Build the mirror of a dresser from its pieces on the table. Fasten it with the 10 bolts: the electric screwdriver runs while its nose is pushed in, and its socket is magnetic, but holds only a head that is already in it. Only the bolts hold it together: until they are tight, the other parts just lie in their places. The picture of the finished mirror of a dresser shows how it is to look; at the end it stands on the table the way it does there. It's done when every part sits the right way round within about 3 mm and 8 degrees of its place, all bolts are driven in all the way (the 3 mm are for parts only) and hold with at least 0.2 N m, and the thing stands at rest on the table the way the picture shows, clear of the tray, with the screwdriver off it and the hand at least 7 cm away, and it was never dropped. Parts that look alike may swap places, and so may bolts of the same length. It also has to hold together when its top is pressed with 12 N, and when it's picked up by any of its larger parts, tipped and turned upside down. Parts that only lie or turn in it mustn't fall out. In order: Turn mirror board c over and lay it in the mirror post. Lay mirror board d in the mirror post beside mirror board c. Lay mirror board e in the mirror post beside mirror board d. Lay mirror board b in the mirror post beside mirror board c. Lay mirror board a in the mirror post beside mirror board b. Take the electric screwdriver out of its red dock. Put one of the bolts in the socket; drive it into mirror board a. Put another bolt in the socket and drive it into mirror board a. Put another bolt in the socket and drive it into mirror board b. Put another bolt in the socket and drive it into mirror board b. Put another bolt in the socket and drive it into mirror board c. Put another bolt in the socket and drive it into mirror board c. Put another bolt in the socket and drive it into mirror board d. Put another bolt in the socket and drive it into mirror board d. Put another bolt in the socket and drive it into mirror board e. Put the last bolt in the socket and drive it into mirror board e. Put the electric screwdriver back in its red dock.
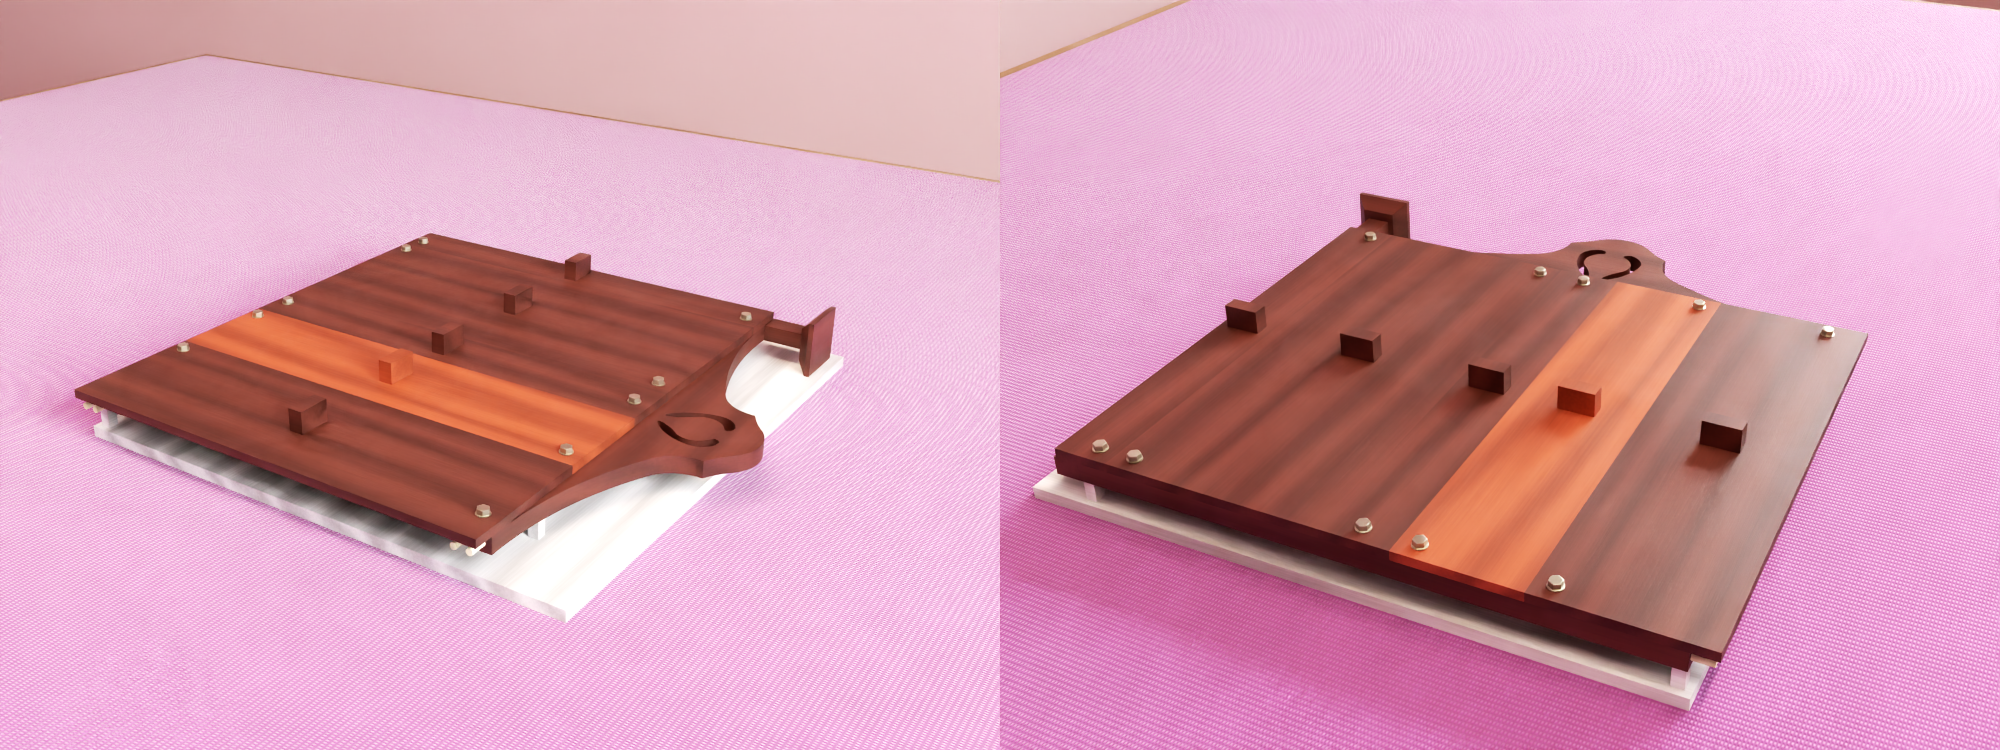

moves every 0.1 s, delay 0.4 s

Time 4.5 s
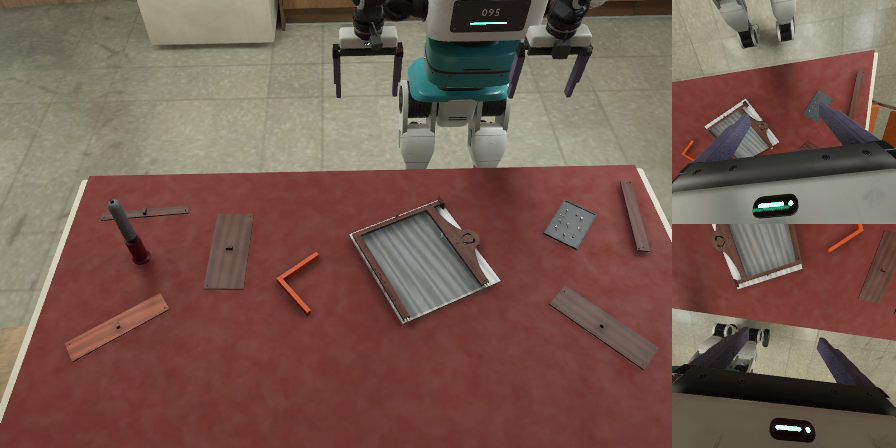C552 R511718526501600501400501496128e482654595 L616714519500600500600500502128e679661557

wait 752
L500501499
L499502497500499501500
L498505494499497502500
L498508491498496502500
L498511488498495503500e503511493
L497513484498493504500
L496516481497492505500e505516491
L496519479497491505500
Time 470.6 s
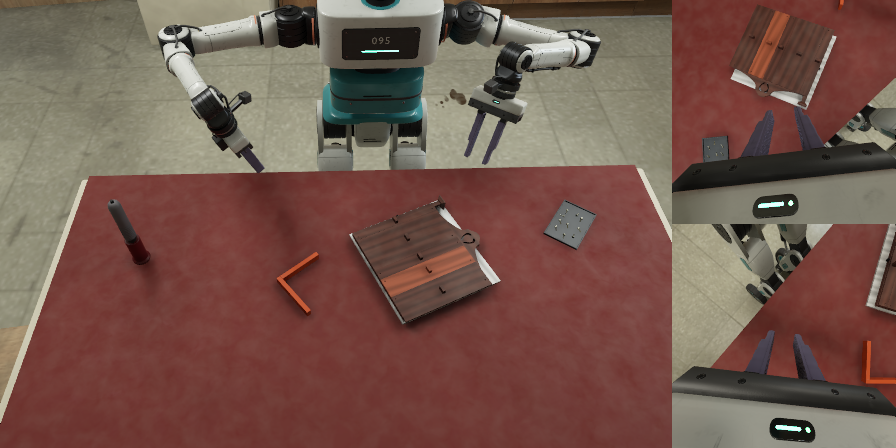C552 R437768514528594519556500417036e386711570 L583755505477591464417501556039e656719571

hold
R500500500500500500507
hold
hold
hold
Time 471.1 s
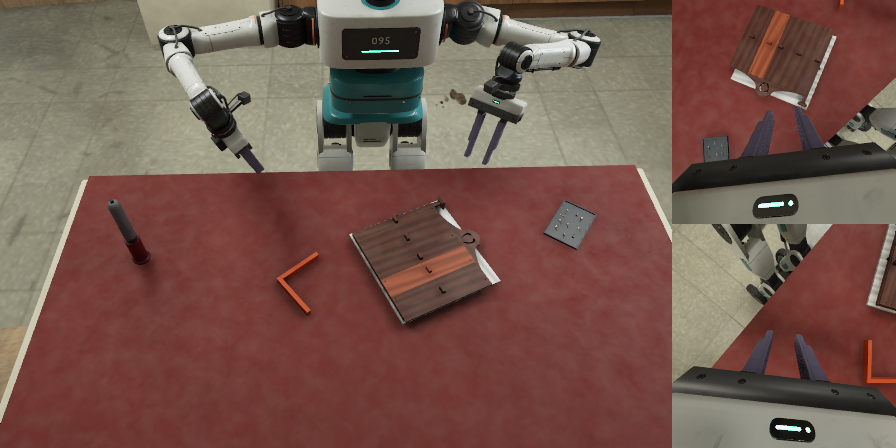C552 R437768514528594519556500417041e386711570 L583755505477591464417501556039e656719571

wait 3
R501500500 L501500501 B500500504
R503500498500499500500 L503500502500499500500 B500500510
R506500494500498500500 L507500504500498500500 B500500517
R508500492500497500500 L509500506500497501500 B500500524
R510500492500497500500 L509500507500497501500 B500500530
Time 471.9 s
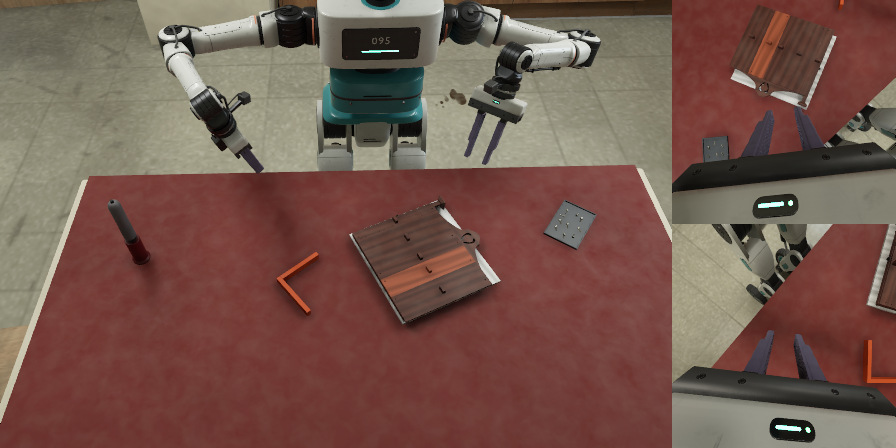C552 R437768514528594519556500417038e386711570 L583755505477591464417501556039e656719571

R510499493500497500500 L509500507500498500500 B500500536
R509500493500497500500 L509500507500498500500 B500500542
R510500493499497500500 L509500507500497500500 B500500548
R510500494499498500500e506496490 L508500508500497500500 B500500553
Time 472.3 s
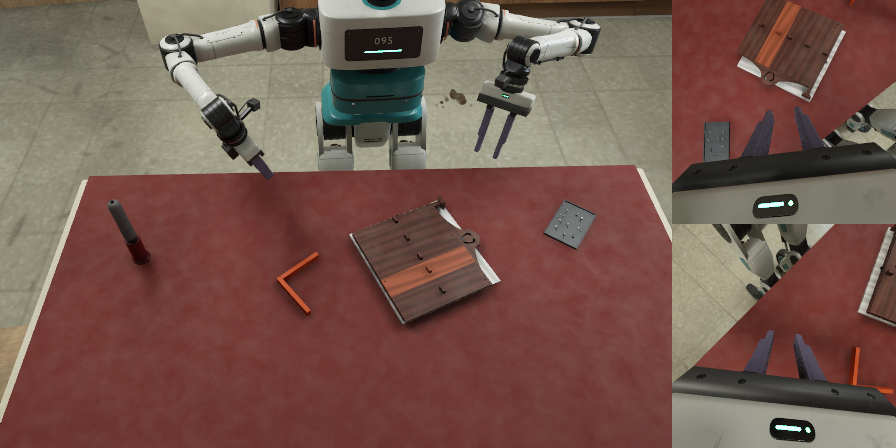C552 R445768507527594522564500423038e389711560 L592755512480590462412500548039e658717582

R509500495500498500500 L507500508500497500500e499494513 B500500558
R509500496500498500500e507498491 L506500507 B500500563
R509500496500498500500 L506500507501498500500 B500500567
R509499497499498500500 L505500507500498500500e497496510 B500500571
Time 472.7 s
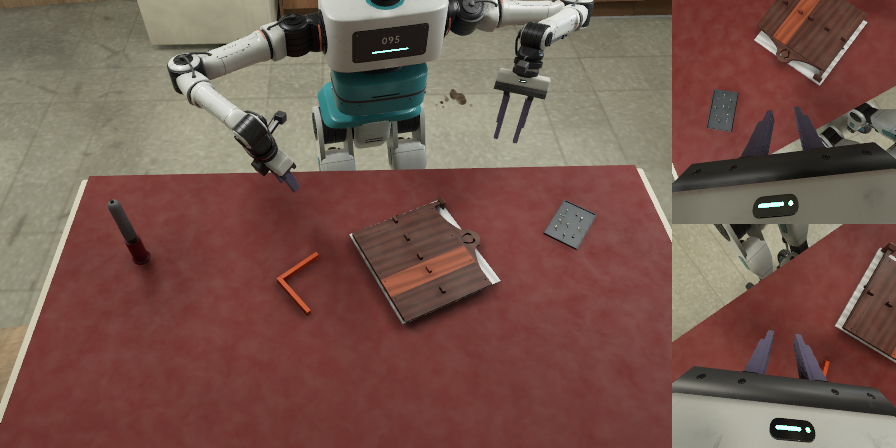C552 R464768495522594526577500436038e399711538 L608755526487590459405501532039e660714607

R507501498499498500500 L503501507500498500500 B500500574
R507499499500498500500 L503500506 B500500577
R506499499 L502499505500499500500 B500500579
R505500500500499500500 L501500505500499500500 B500500581
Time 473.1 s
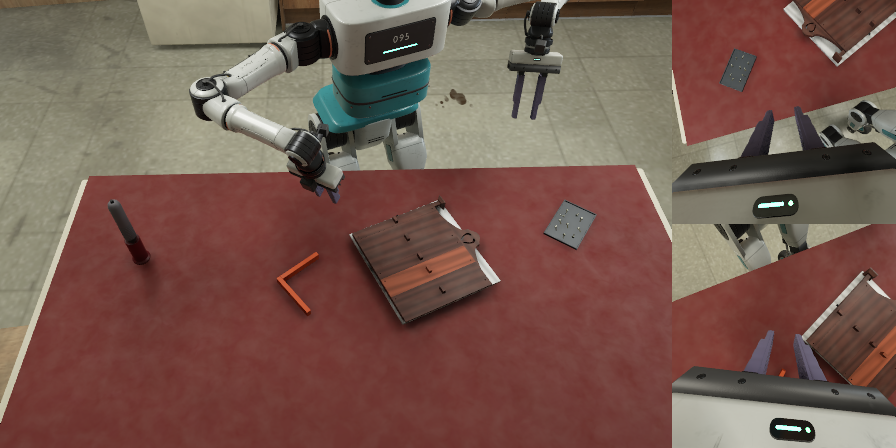C552 R491768484515594531589500455038e417710513 L623755548497591458400500509039e655710640

R504500500 L501500504500499500500 B500500582
R503500500 L501500503 B500500583
B500500583
L500501501 B500500582
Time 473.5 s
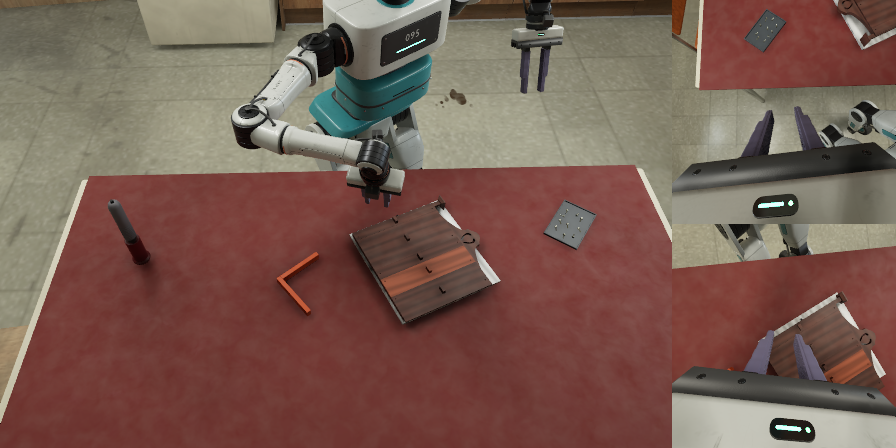C552 R524768481507594534598500480038e445711489 L634755577508590458402500482039e640709674

L500500500 B500500581
R499500500 L500500499 B500500580
R498500500 L501500498 B500500578
R497500499 L501500497 B500500575
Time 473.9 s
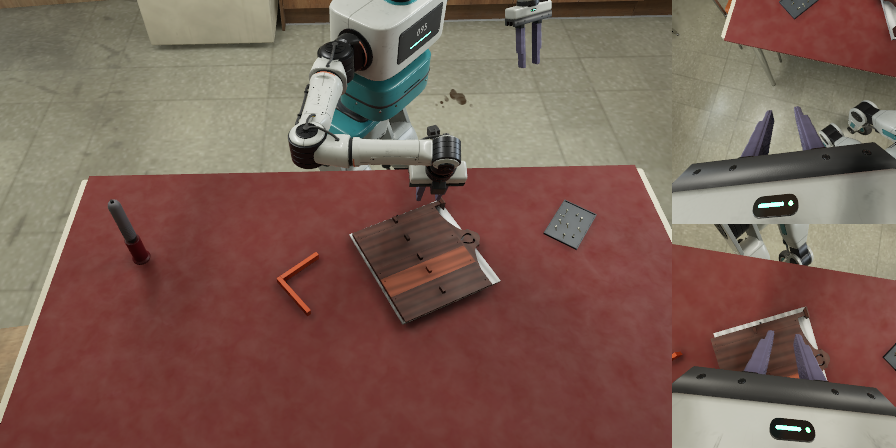C552 R556768486498594534600500506038e478711473 L638755608519590461410500457039e617707703

R496500497 L501500496500501500500 B500500572
R495500497500502500500 L501500495 B500500568
R495500497 L501500494501501500500 B500500564
R494500496500502499500 L502500494501502500500 B500500560
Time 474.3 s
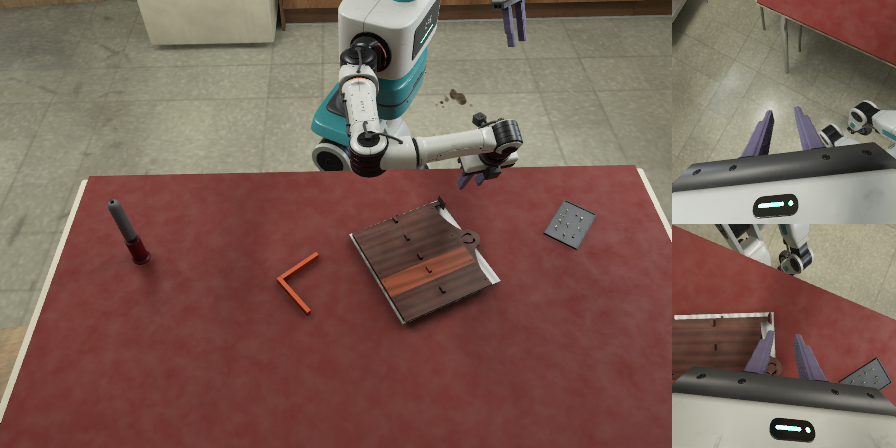C552 R583768498489594533595500531038e511711466 L633755635527590467423500437039e590708724

R494500494 L504500493500502500500 B500500555
R493500494500502500500 L504500493500502500500 B500500550
R493501494500502500500 L504500492500502500500 B500500544
R493500493500503500500 L505500491500502500500 B500500538
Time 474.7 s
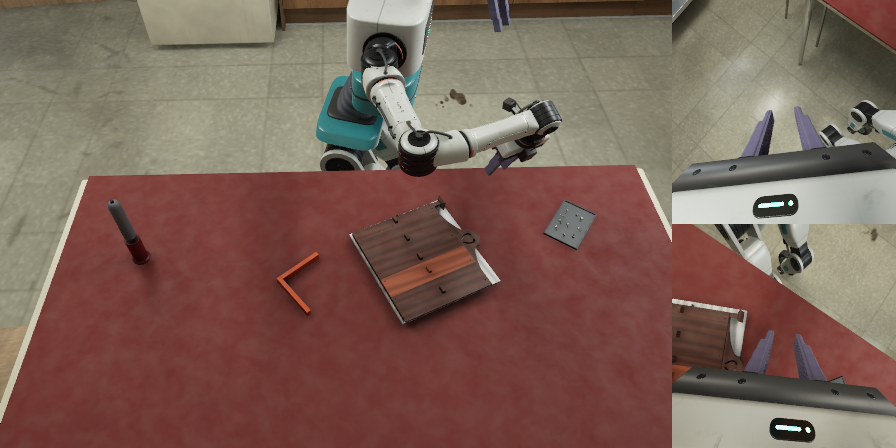C552 R602768511483594530588500548038e538711467 L625755656533591473436501423039e567710735

R493500492500503500500 L506500491500503500500e514504497 B500500532
R492500491500502500500 L506500491500503500500 B500500526
R492500491500502500500 L505500491500503500500 B500500519
R492501491500503500500 L506500490500503500500 B500500513
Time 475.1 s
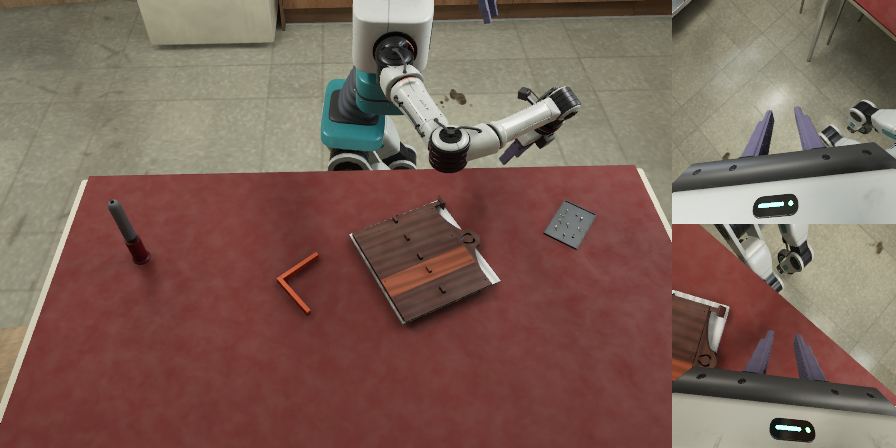C552 R612768521480594528582500558038e555711470 L619755668536590477445501416039e551713740

R492500491500503500500 L507500490500502500500
R492500491500503500500 L506500490500502500500 B494500501
R493500492500503500500 L505500491500503500500 B482500500
R494499495 L502499495 B467500500
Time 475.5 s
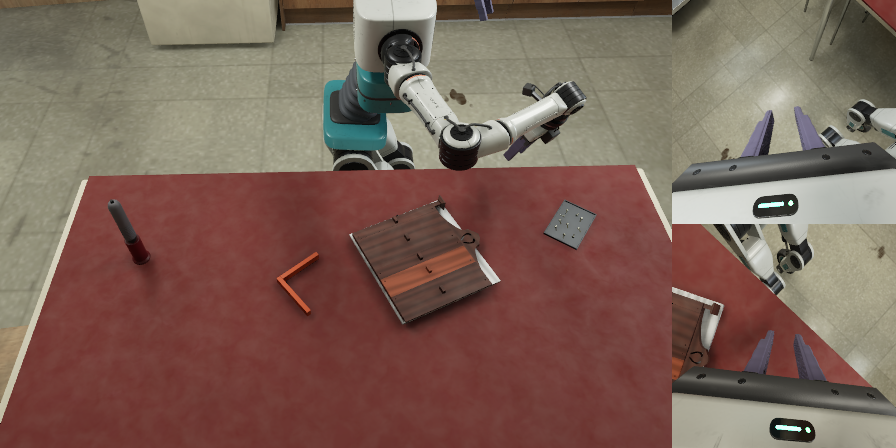C552 R615768524480594527580500560038e561710471 L617755671536590478448500415039e546715741

R496498498 B454500500
R498499499 L499499499 B447500500
B447500500
B451500500
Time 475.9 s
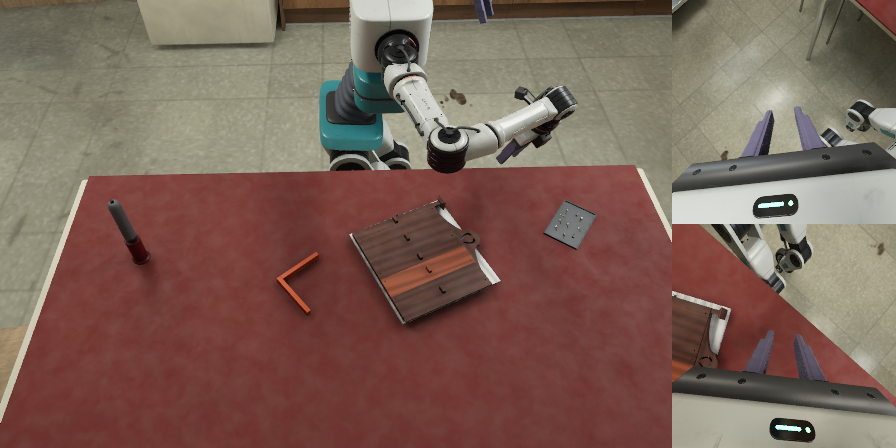C552 R607769521480594528582500557038e554711469 L614756667535591477445500417039e548719739

B461500500
B475500500
B490500500
R501501499 L503502499 B499500496
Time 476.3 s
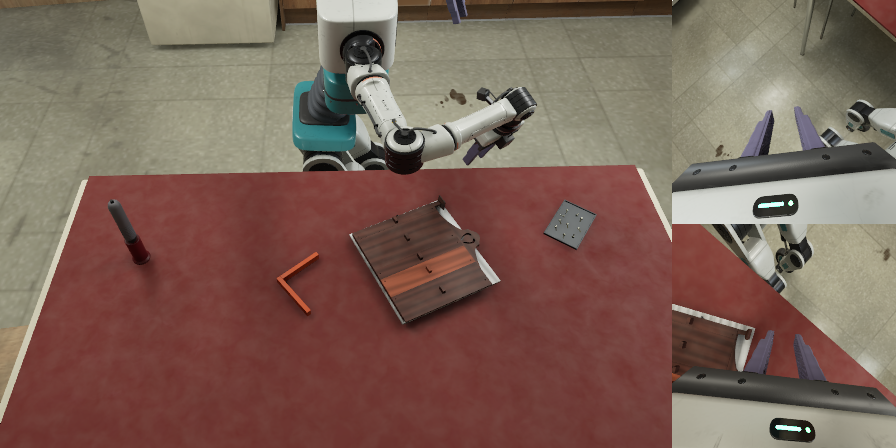C552 R584768520481594528582500557038e531711468 L591755666536590477445500417039e527719738

R498501497500501501500 L504501496500501500500 B502500488
R493500493500503500500 L505500492500503500500e511501497 B501500479
R490500490500504500500e485502497 L506499489500504500500 B500500471
R489499489500503500500 L506499487500503500500 B500500464
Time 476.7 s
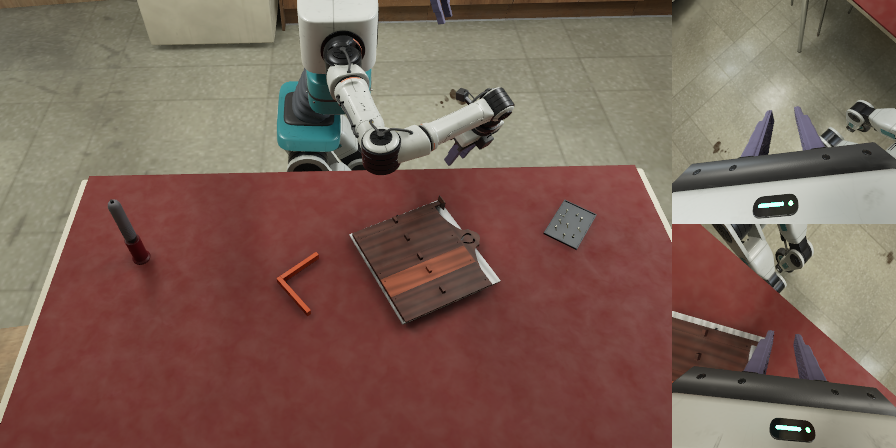C552 R574768519481594528582500557038e518711468 L581755666536590477445501417039e515719738

R489500490500503500500 L506500487500503500500 B500500457
R488501491500503500500 L506501488500503500500 B499500449
R488500492500503500500 L505500488500503500500 B499500443
R488500493500503500500 L503499488500503500500 B500500437
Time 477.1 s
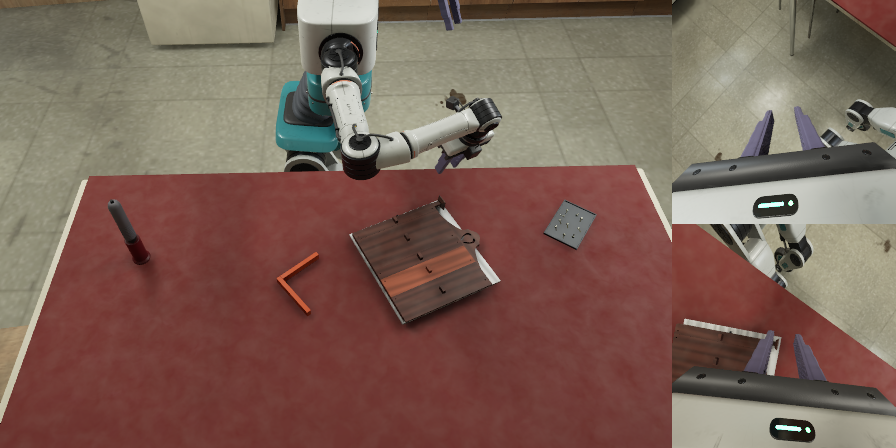C552 R565768510484594530588500547038e507712465 L589755655533590473436500423039e527719735

R490500494500503501500 L502500489500503500500 B500500432
R491500495500503501500 L502500490500503500500 B500500428
R491500497 L501499491500502499500 B500500425
R493500498500501500500 L500500493500502499500 B500500422
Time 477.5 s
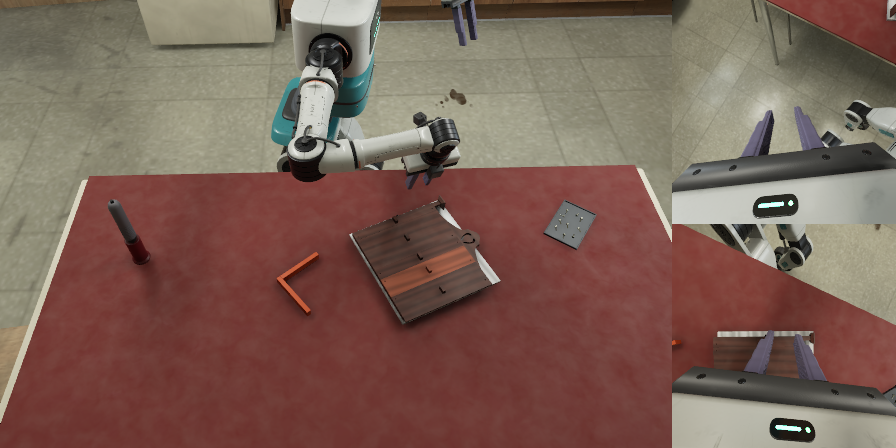C552 R543768495491594532596499528038e478711464 L597755631526590466421500439039e553721722

R495500499500501500500 L500500494 B500500420
R496500499500501500500 L500500496 B500500420
R497500500 L499500498 B500500420
B500500421
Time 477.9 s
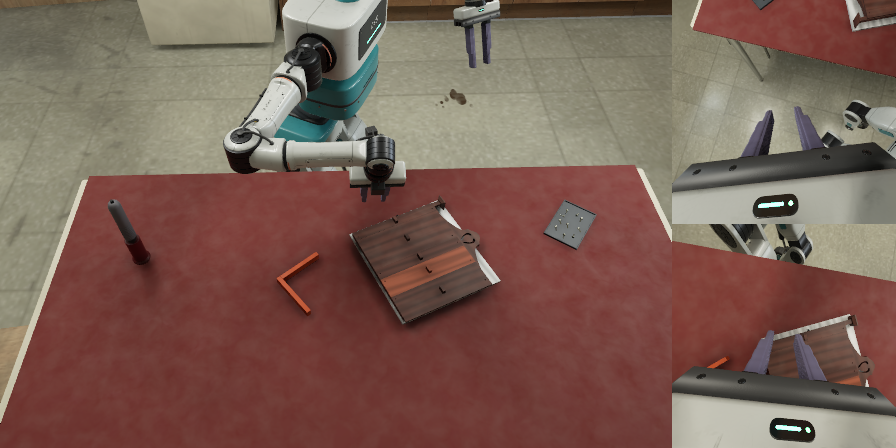C552 R513768483499594534600500502038e443712471 L600755601517590461408500462039e581722700

R500500500 B500500423
R502500500 L501500502 B500500425
R504500499 L502500504 B500500429
R506500499500499500500 L503500505500499500500 B500500434
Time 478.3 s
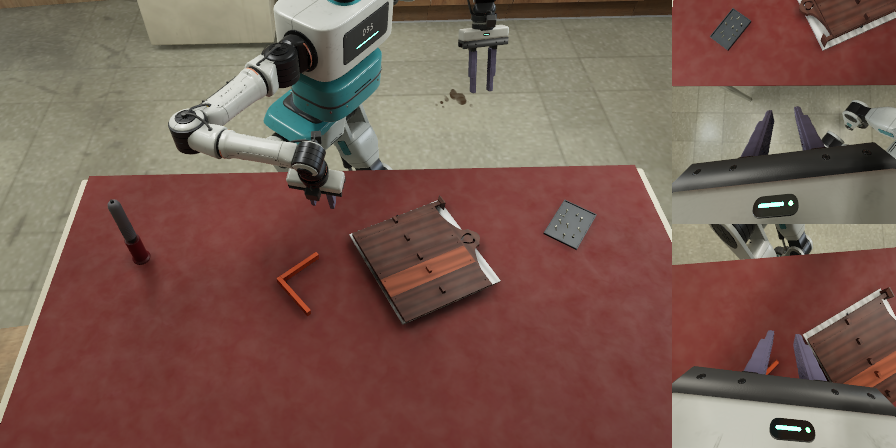C552 R481768480508594533597500476038e409712486 L596755571506590458401500486039e602723671

R508500498500498500500 L503500506500498500500 B500500439
R509500498500498500500 L504500507500498500500 B500500444
R509500497500497500500 L505499508500498500500 B500500451
R511500496500497500500 L506500509500497500500 B500500458
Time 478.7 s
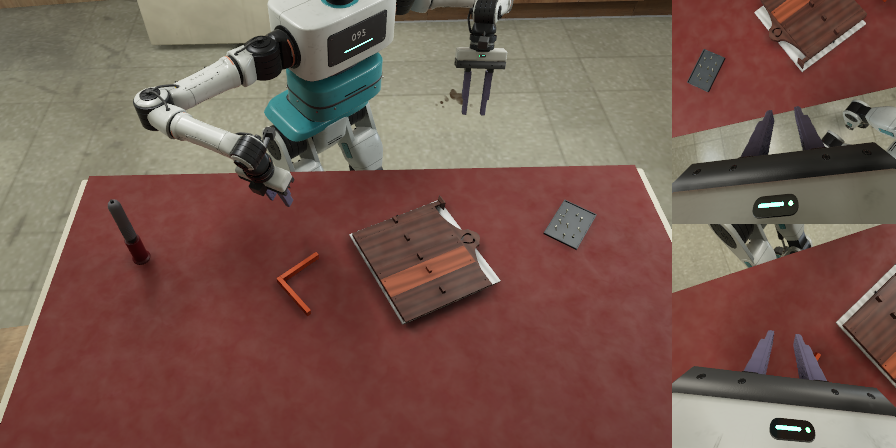C552 R457768483515594531590500457038e385712506 L588755549498590457400501507039e615723643

R512500496500497500500 L508500510500497500500 B500500465
R513500495500497500500 L508500511500497500500 B500500473
R514500494500497500500 L508500512500496500500 B500500482
R514500494500496500500 L509500512500496500500 B500500490
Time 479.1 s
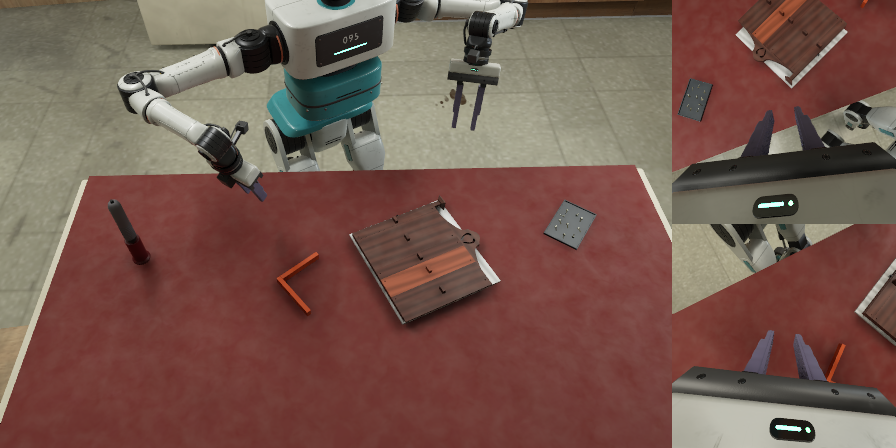C552 R439768488519594528583500444038e372712521 L578755534491591458402501522039e620722623

R514500494500496500500 L509500512500497500500
R513500495500497500500 L508500510500497500500
R509500497500498500500 L506500507
R505500498 L503500504500499500500
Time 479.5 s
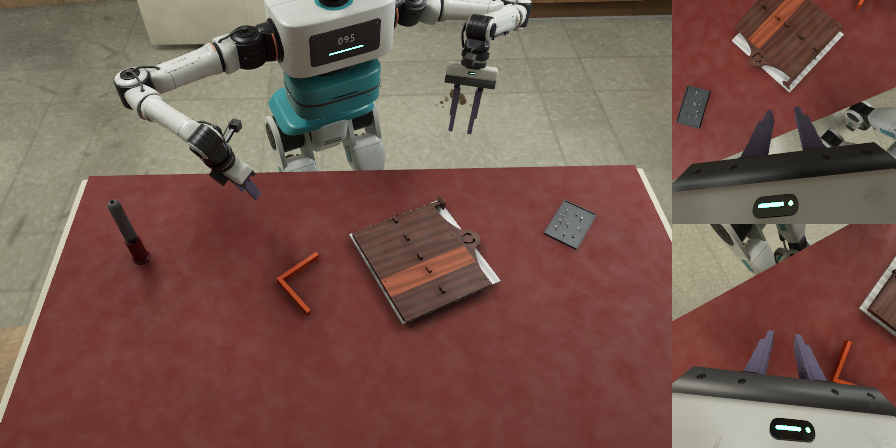C552 R436768489520594528581500442038e369711525 L576755532490591459403501524039e621720618

hold
hold
hold
hold
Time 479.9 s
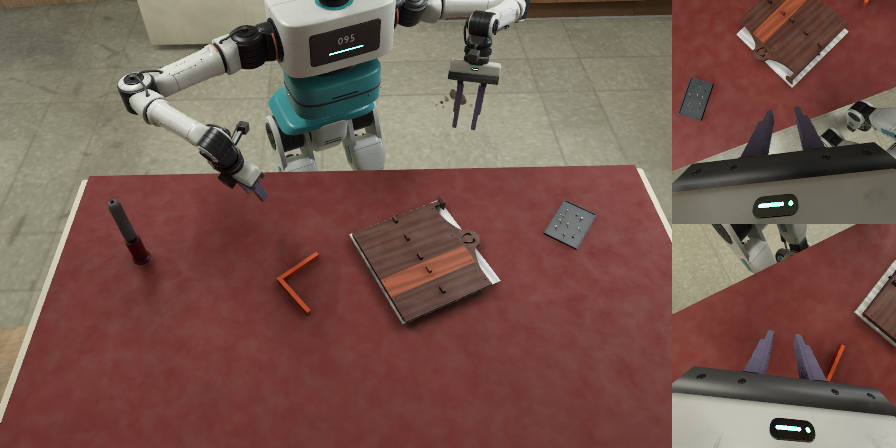C552 R441768488519594529584500445038e372711520 L579755536492590458402501520039e621718624

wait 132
R499500501
R494498505500503500500
R488496511501506499505
R481493519502509498500
R474492524502512498503
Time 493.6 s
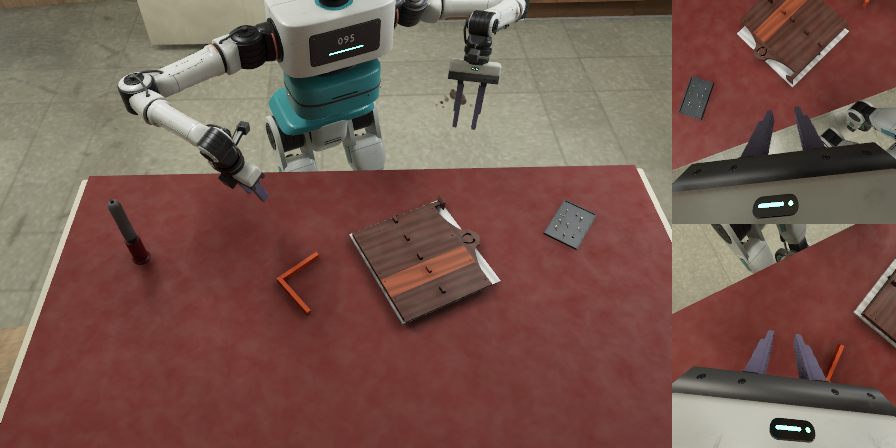C552 R441768488519594529584500445038e372711520 L579755536492590458402501520039e621718625

R468490528503514498500
R465489531503516498500
R465489532503516497500
R465489531503516497500e489505560
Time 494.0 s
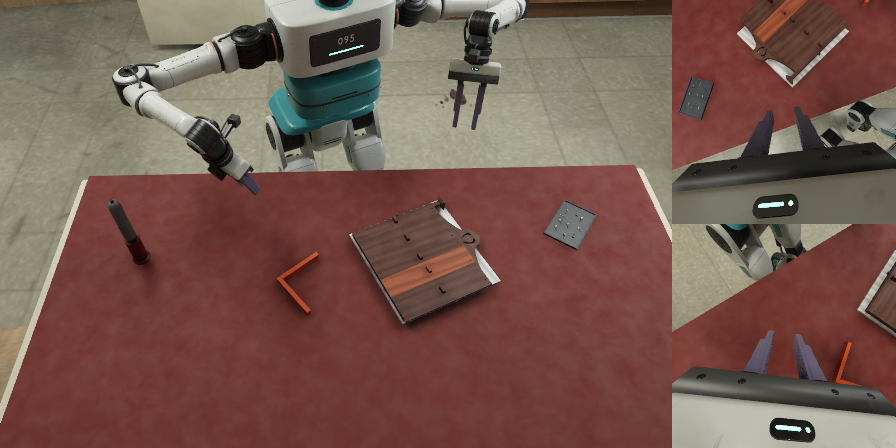C552 R434766494524593528577499436038e367711528 L579755536492590458402501520039e621718625

R463489528503517497500
R461489525503518497505
R459489520503519496504
R456489512502520496506e506493543
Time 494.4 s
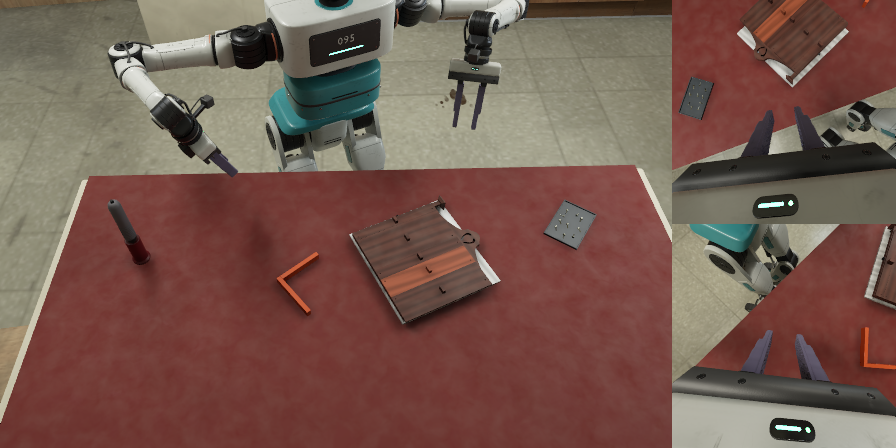C552 R419761507534591524559499420043e358711552 L579755536492590458402501520039e621718625

R454490503502521496500
R453491494502521496508e505484518
R455493484501521496500 Le500502500
R457492475500520496505e498494492
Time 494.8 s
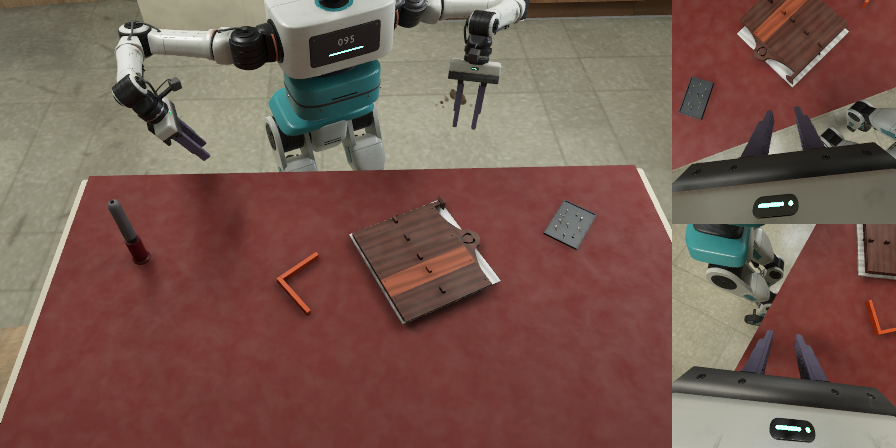C552 R401756517545588515534499406041e357713578 L579755536492590458402501520039e621719625

R459494469500518496500
R462497464500517497500
R465497460499516497500e495501471
R467496458499516497500
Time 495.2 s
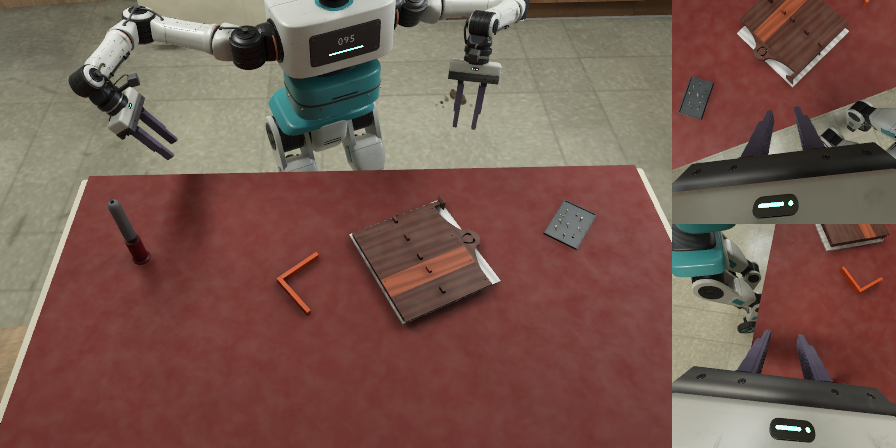C552 R380752512554584500501499400050e359707587 L579755536492590458402501520039e621719625

R467497458499516498505
R467497458498515498504e499503466
R469499458498515498500
R473503458498515498500
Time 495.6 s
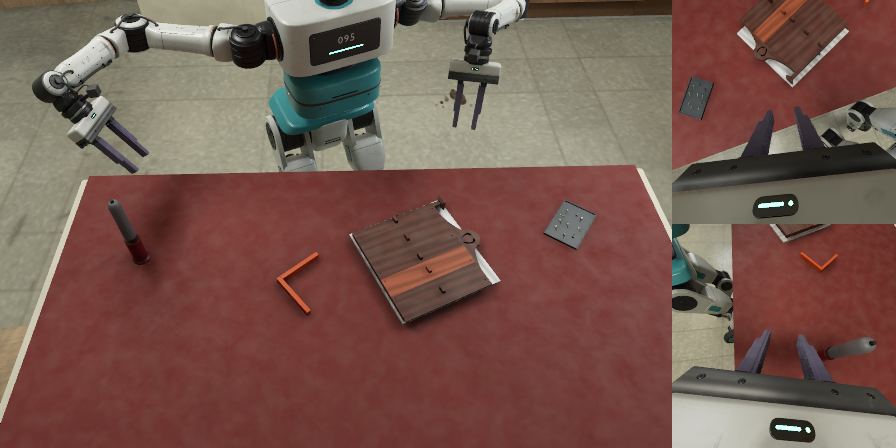C552 R363750497558580485476500403050e357707577 L579755536492590458402501520039e621718625

R485512462499512499500
R499519468499508500500
R510523477
R515523485
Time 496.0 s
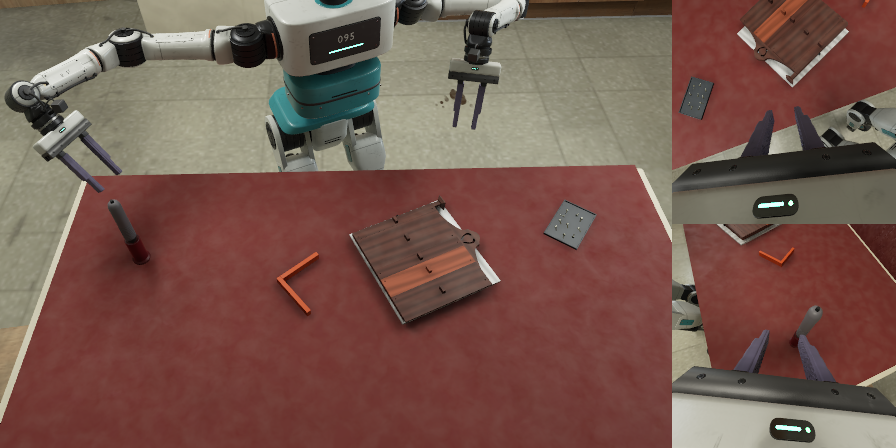C552 R349749479556577471454500411054e356707561 L579755536492590458402501520039e621717625

R513518491e500506502
R509513494 Le500503499
R504506497e500502501
Le500497501
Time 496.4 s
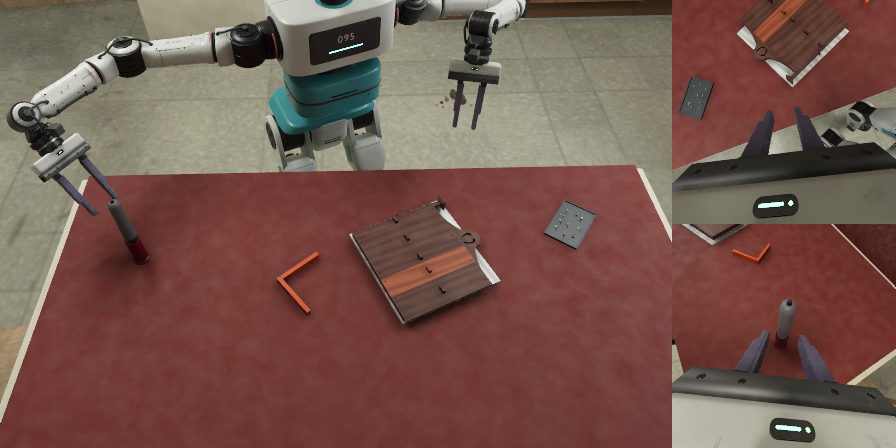C552 R348756468554576465446500416054e357708553 L579755536492590458402501520039e621717625

hold
hold
hold
hold
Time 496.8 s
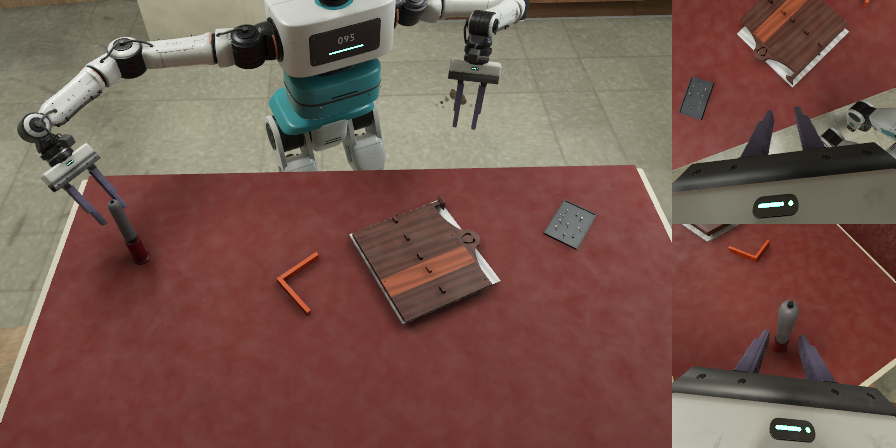C552 R352762465554577464445499416054e357709553 L579755536492590458402501520039e621719625

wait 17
R500500500500500500503
R503504498
R506509496500500500496
R508512495e500505499
R508514494
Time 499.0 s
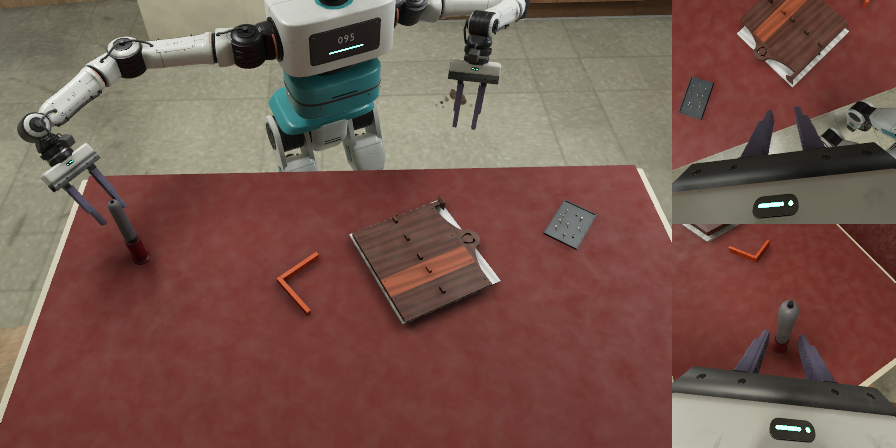C552 R352762465554577464445499416054e357709554 L579755536492590458402501520039e621718625

R509515494
R510514494
R510514494
R509514494
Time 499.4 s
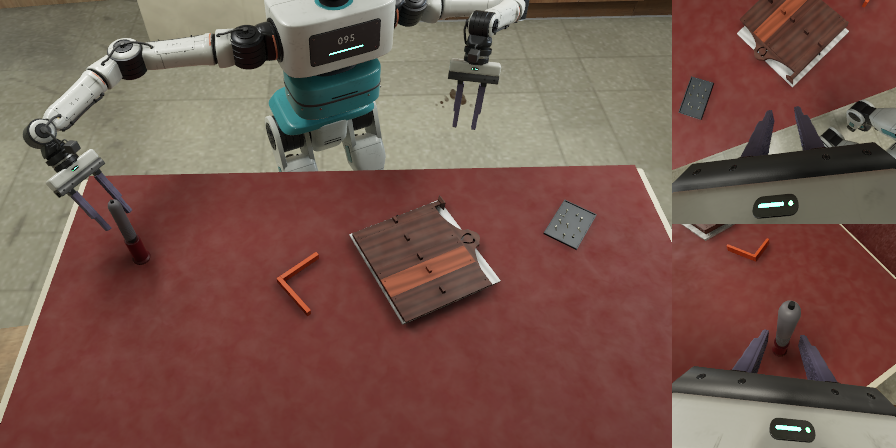C552 R355766463554577464446499416053e357710553 L579755536492590458402501520039e621718625

R508512494
R507511495
R504507497
hold
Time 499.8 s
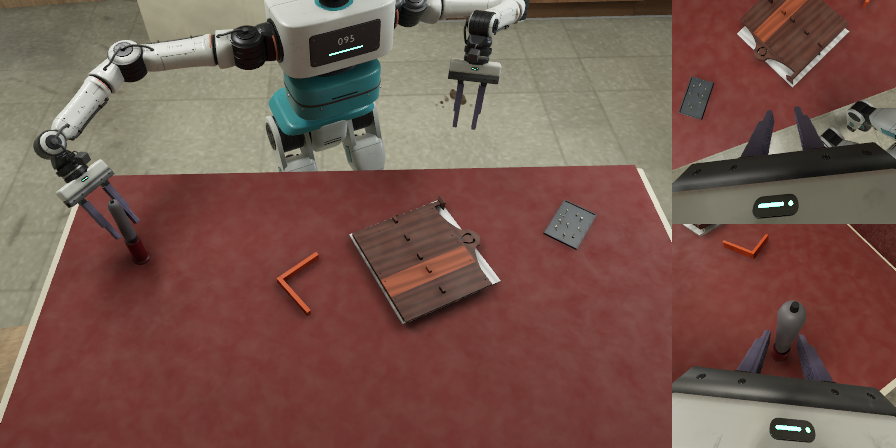C552 R359773461554577464445499416050e358711552 L579755536492590458402501520039e621719625

hold
R500500500500501500460
R500500500500501500460
R500499500500500500460
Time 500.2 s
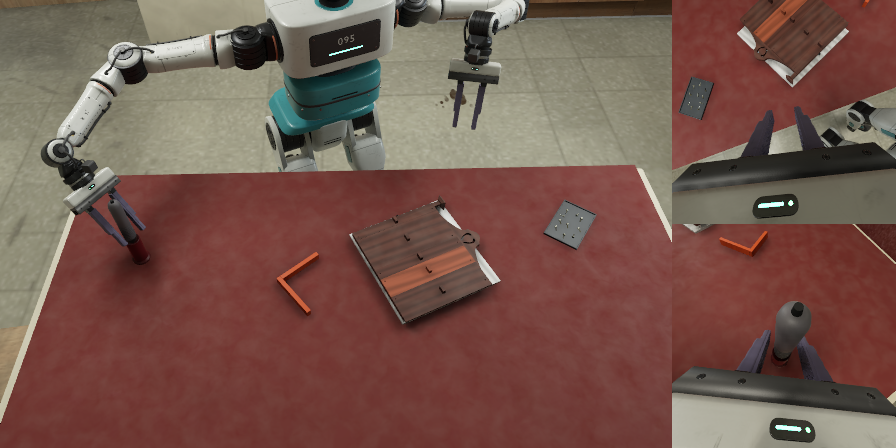C552 R362777459554577464445499416050e358711551 L579755536492590458402501520039e621719625

hold
R500500500500500500463
hold
hold
hold
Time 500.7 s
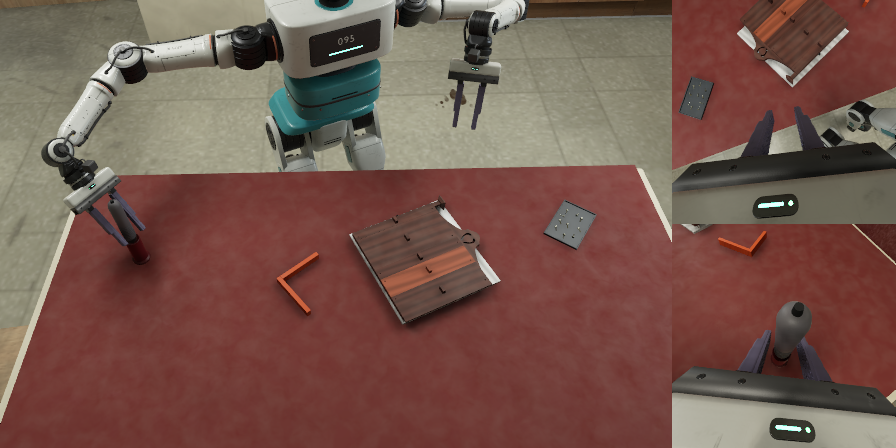C552 R362776459553577464445499417037e358711551 L579755536492590458402501520039e621719625

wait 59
R500497500
R500490500
R500479500
R500469500
R500465500
R500465500e500500500
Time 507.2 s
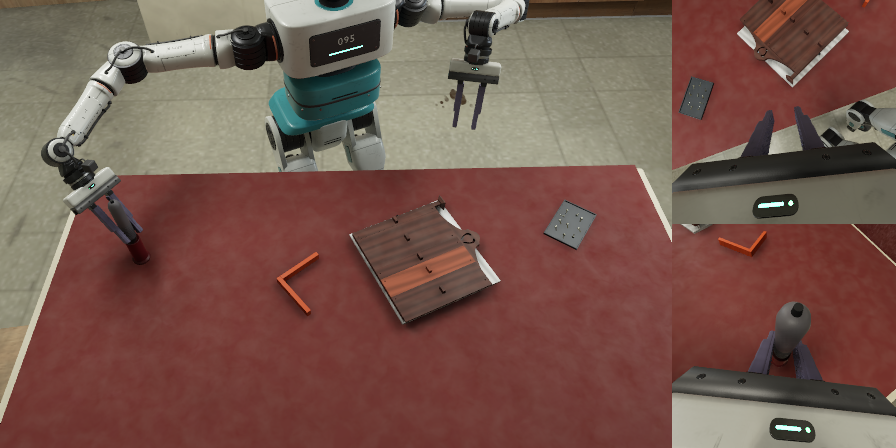C552 R362776459553577464445499417031e358711551 L579755536492590458402501520039e621719625

R504467500500499499500 Le500497502
R510470500500498499500e500500500
R522476502499497500500
R538488504500495500500
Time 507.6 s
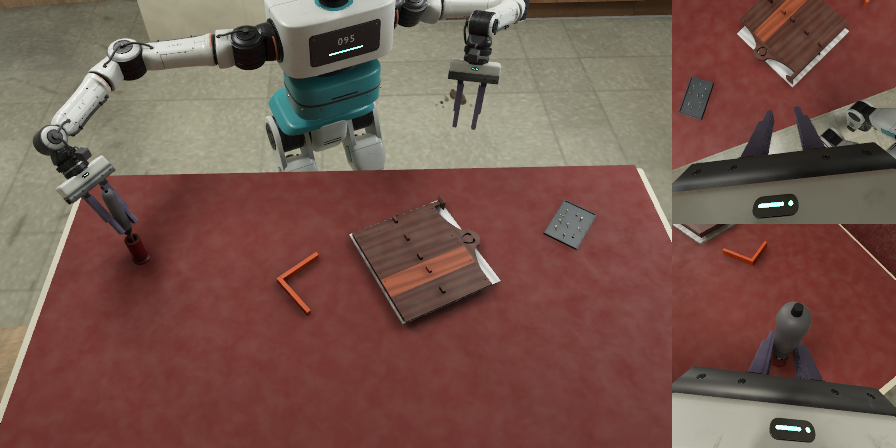C552 R362767459553577464445499417031e358710553 L579755536492590458402501520039e621719625

R549495506500493500500
R552498505500492499500
R551499506500492499500e500502501
R552499506500492499500 Le500497501
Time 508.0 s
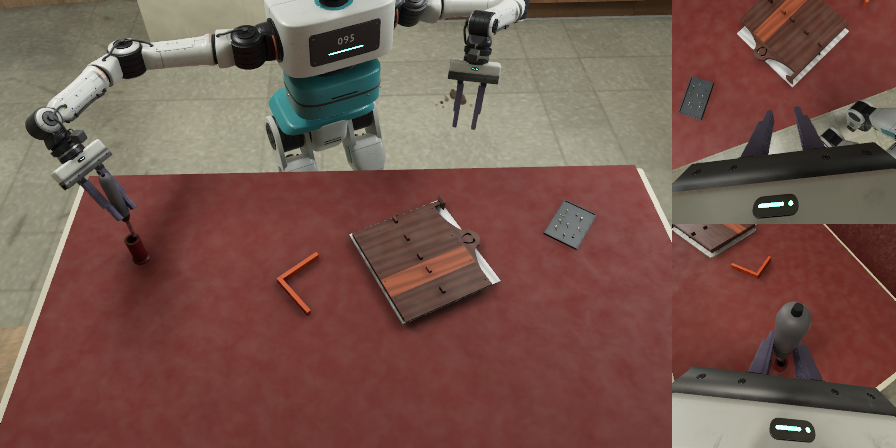C552 R367752459554577465447499415031e357709554 L579755536492591458402501520039e621719625

R552498506500492499500e500502496
R553497506500492499500
R553498506500492500500
R553498506500492500500
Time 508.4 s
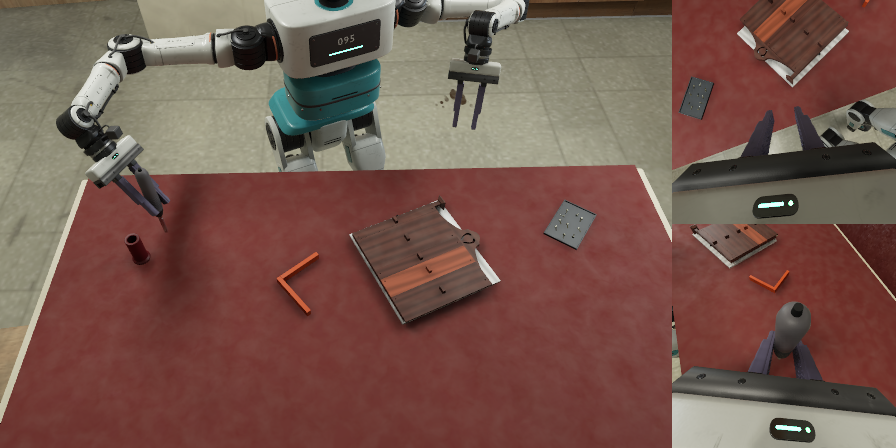C552 R386751461557577471455500410031e357709556 L579755536492591458402501520039e621719624

R550498506500493499500
R545498505500493499500
R536498504500494500500
R525498503499496500500
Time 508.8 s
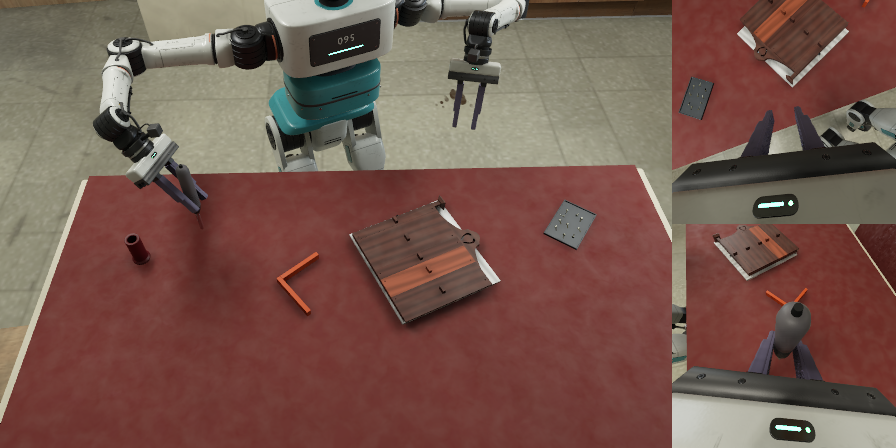C552 R412751465560577479468500405031e358709553 L579755536492590458402501520039e621718625

R515498502
R506498501500499499500
hold
hold
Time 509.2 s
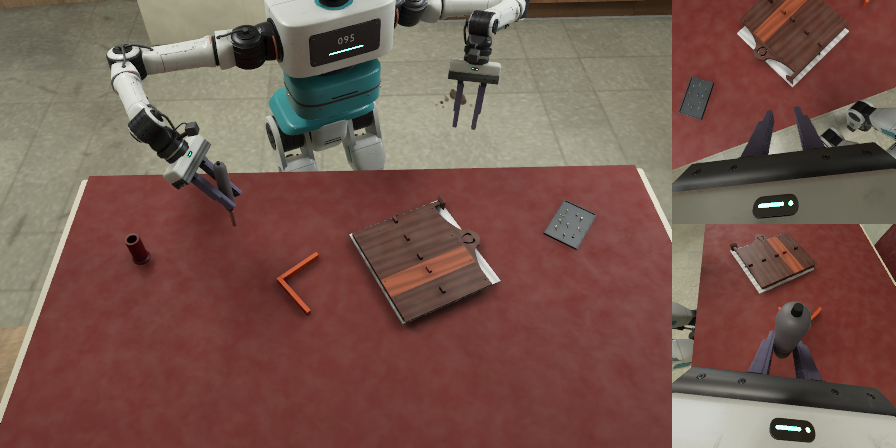C552 R430751467562577485477500403031e359709545 L579755536492591458402501520039e621718625

hold
hold
hold
hold
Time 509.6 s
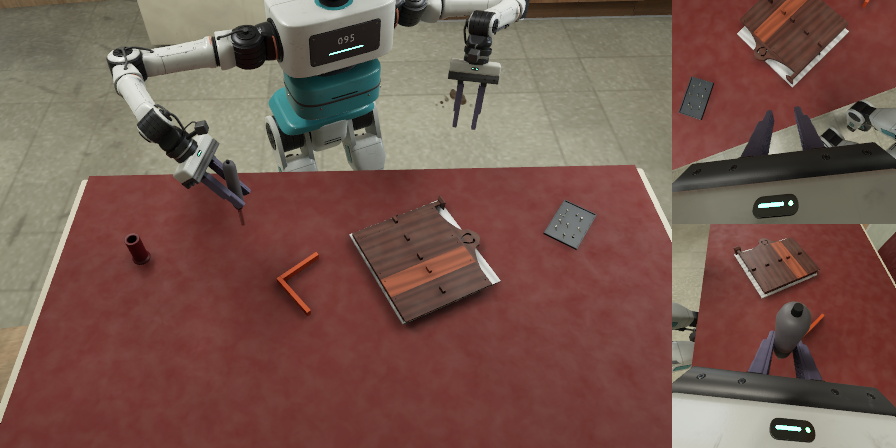C552 R436750467563576487480500402031e360709544 L579755536492590458402501520039e621718625

hold
R501499500 L501500501 B500500504
R505499498500499500500 L503500504500499500500 B500500512
R512499497500497500500 L505500508500497500500 B500500521
R516499496500497500500 L507500511500497500500 B500500529
R517499495500497501500 L508500512500497500500 B500500537
R517499496500497500500 L508500513500496500500 B500500545
R517499497500497500500 L507500513500496500500 B500500552
